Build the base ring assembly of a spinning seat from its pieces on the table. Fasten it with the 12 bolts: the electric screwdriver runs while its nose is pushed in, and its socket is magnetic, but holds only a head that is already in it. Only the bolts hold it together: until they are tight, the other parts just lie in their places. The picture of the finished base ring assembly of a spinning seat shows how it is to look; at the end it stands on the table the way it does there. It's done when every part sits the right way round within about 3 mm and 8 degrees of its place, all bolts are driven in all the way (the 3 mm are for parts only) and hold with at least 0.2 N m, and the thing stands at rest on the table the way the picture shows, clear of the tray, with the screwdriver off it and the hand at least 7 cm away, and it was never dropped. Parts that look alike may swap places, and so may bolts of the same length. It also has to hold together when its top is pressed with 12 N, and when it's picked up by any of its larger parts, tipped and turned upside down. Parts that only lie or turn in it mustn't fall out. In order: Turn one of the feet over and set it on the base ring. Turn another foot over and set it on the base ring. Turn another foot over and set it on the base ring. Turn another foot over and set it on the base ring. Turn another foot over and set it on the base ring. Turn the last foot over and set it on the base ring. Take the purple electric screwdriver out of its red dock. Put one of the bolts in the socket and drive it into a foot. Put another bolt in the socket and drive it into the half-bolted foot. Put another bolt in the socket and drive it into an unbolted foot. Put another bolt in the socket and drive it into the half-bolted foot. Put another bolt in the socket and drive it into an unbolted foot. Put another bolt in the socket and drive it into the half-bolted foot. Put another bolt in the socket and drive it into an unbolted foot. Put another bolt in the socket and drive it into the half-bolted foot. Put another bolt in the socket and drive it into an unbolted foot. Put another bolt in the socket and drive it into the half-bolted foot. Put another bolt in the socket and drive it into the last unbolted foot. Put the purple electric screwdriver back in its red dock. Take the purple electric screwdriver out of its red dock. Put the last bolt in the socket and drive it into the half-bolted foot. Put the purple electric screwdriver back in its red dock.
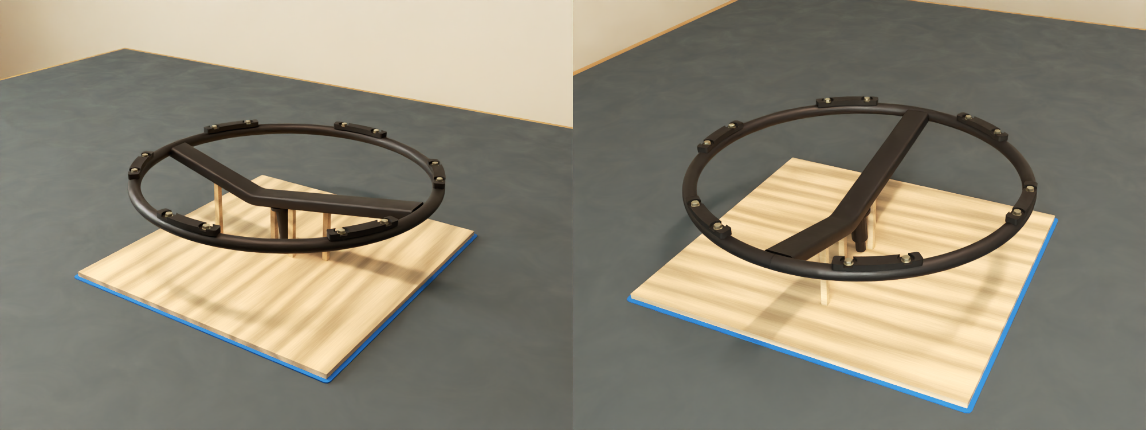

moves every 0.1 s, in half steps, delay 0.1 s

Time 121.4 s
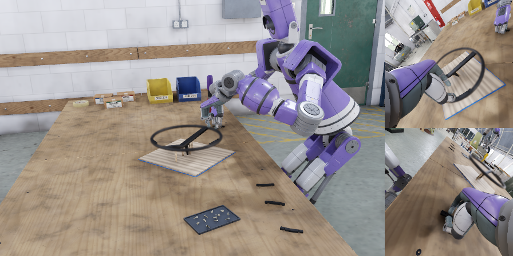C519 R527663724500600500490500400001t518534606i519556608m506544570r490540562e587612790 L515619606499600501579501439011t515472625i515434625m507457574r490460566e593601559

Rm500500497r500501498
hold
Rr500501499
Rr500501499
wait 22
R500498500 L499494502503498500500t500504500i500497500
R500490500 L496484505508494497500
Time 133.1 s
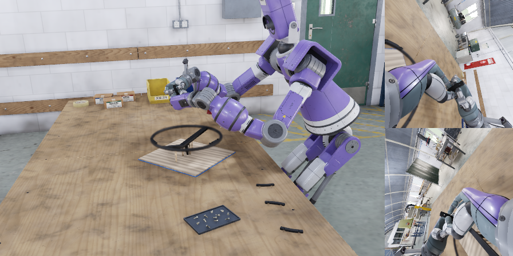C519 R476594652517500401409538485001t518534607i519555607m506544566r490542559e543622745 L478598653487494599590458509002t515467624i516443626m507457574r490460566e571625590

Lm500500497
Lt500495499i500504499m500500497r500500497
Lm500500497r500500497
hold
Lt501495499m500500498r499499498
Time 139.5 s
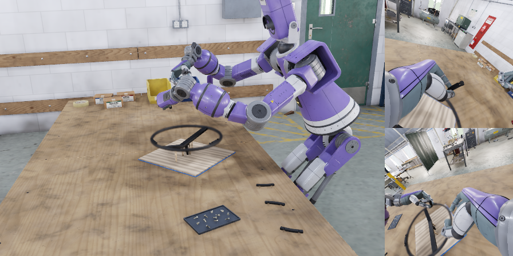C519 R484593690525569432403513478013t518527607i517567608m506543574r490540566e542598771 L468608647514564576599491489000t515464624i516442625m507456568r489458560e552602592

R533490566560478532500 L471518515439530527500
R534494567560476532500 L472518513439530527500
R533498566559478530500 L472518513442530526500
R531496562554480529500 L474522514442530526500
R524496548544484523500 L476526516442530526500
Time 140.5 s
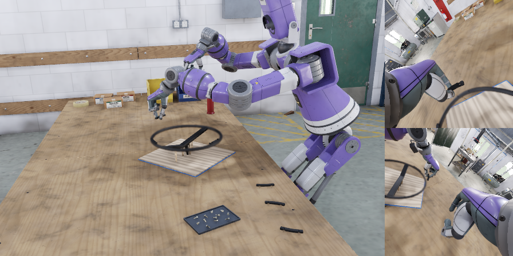C519 R495592716499600500410499457013t518527607i517567608m506543574r490540566e547585781 L456625650494599491584500446000t515464624i516442625m507456568r489458560e542591605

L499524502i501505499
Lt500496499
hold
hold
hold
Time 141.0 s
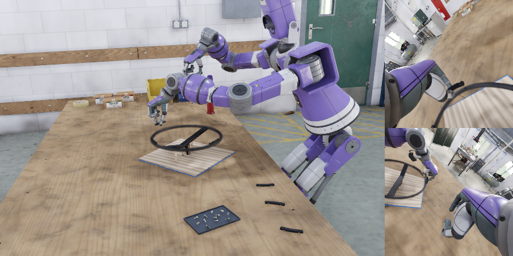C519 R495592716500600500410500457013t518527607i517567608m506543574r490540566e547585781 L455629651494599491584500446000t515465624i516443626m507456567r489458560e542593606

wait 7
Lt501495499
hold
L500506500
L500512500503500500500
L501520498
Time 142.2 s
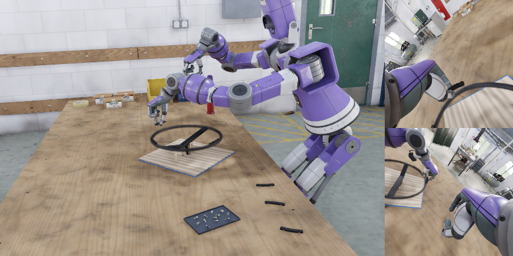C519 R495592716500600500410500457013t518527607i517567608m506543574r490540566e547585781 L455630651494599491584500446000t515464624i516443626m507456567r489458560e542594606

L501524498504498498500
L500524500
L499518502503500497500
hold
hold
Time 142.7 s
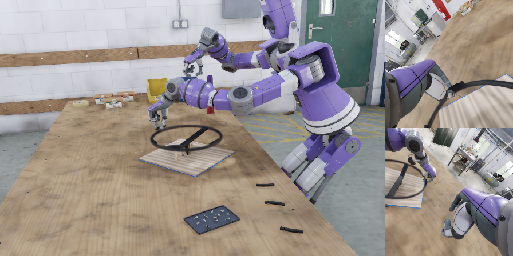C519 R495592716500600500410500457013t518527607i517567608m506543574r490540566e547585781 L456635651496600494584500446000t515464624i516443626m507456567r489458560e543596607

hold
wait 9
L500502500
L500504500
L499506502
L499506502
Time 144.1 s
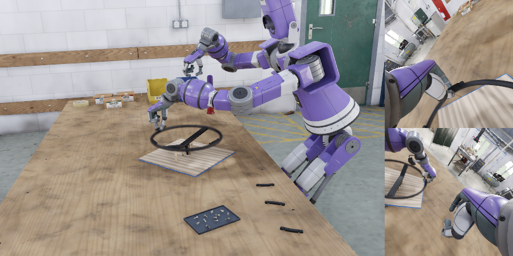C519 R495592716500600500410500457013t518527607i517567608m506543574r490540566e547585781 L455636651496600494584500446000t515464624i516443626m507456567r489458560e543596607

L500506500
hold
Lt501496499
L500502500
hold
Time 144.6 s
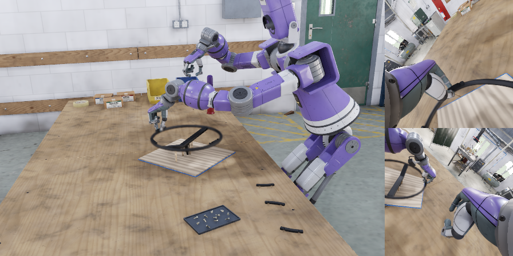C519 R495592716500600500410500457013t518527607i517567608m506543574r490540566e547585781 L455636651496600494584500446000t515465624i516443626m507456567r489458560e543596607

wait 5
L500502500
hold
hold
hold
hold
Lt500496499
Le502510504
hold
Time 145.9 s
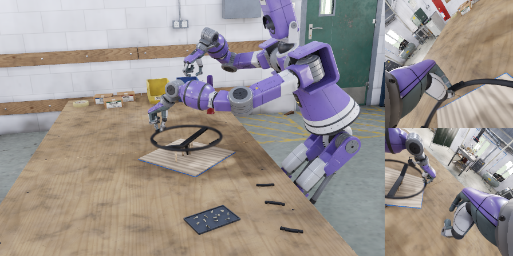C519 R495592716500600500410500457013t518527607i517567608m506543574r490540566e547585781 L455637651496600494584500446000t515465624i516443626m507456567r489458560e543597607

L500500500
L500498497
hold
hold
hold
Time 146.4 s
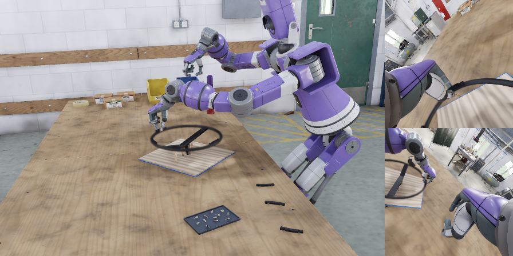C519 R495592716500600500410500457013t518527607i517567608m506543574r490540566e547586781 L455637650496600494584500446000t515465624i516443626m507456567r489458560e543598607

hold
L500502500
hold
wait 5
Lt500498499i500502499
Lt500501500i500499500
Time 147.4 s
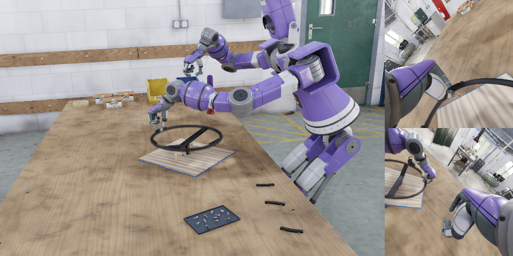C519 R495592716500600500410500457013t518527607i517567608m506543574r490540566e547586781 L455637650496600494584500446000t515465624i516443626m507456567r489458560e543598607

Lt500501500
Lt500502500i500498500
Lt500503500i500497500
Lt500505500i499495500
Lt500505500i499494500m500500502r500501503
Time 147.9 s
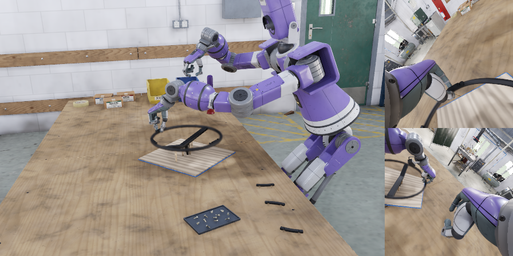C519 R495592716500600500410500457013t518527607i517567608m506543574r490540566e547586781 L455637650496600494584500446006t514469624i516439626m507456567r489458560e543598607

Lm500499504r500501505
hold
Lm499500502r500500503
Lm499500502
hold
Lm500500502
hold
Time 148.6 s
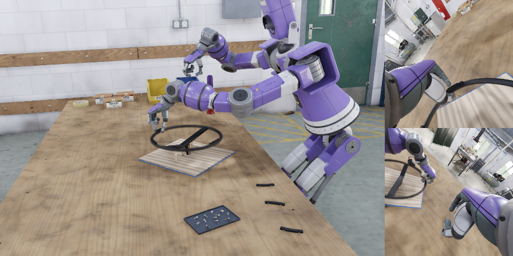C519 R495592716500600500410500457013t518527607i517567608m506543574r490540566e547586781 L455637650496600494584500446012t514472624i515434626m506456573r490459566e543598607

Lr501500501
Lm500500501
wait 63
L498494499
L498484499
L503472497499498502500
L508462488496496499500
L519460469490494496500
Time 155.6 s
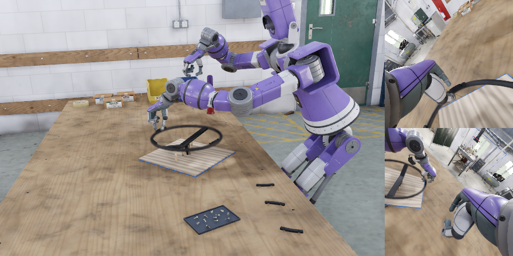C519 R495592716500600500410500457013t518527607i517567608m506543574r490540566e547586781 L456633650495600493585500447012t514472624i515434626m506456574r490459566e543596606

L535464445483490493500
L548472425475486492500
L554474412470482489500
L554476409470480489500
L554476412472480489500
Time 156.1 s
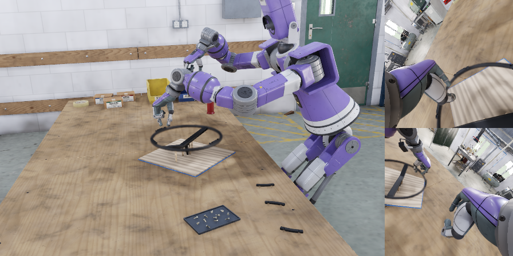C519 R495592716500600500410500457013t518527607i517567608m506543574r490540566e547586781 L466625632504596474590485458012t514472624i515434626m506456574r490459566e547592593

L554478412474480490500
L558482410476478494500e531482447
L559488411479476497500
L561494412482474500500
L564498412485472502500
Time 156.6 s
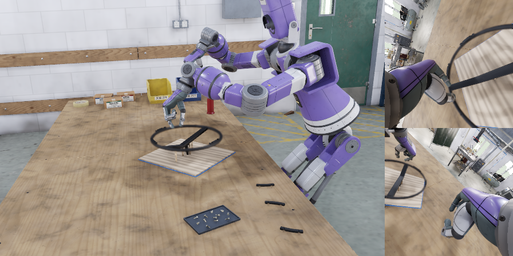C519 R495592716500600500410500457013t518527607i517567608m506543574r490540566e547585781 L481620609514589456595475481012t514472624i515434626m506456574r490459566e556589580

L564496415486470507500
L568498413489470509500
L568502416492470512500
L572504415495468514500e578496441
L574506419497466516500
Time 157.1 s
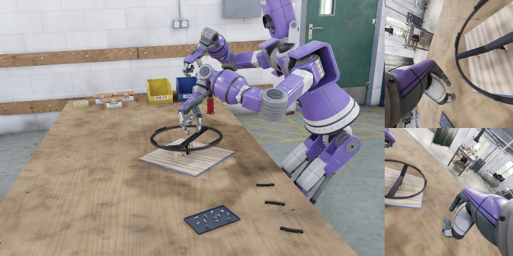C519 R495592716500600500410500457013t518527607i517567608m506543574r490540566e547585781 L497619589519586453598482506012t514472624i515434626m506456574r490459566e569590568

L577510421498466514500
L578512420501464514500
L578514417504462514500
L581514417505462515500
L583516421505460515500
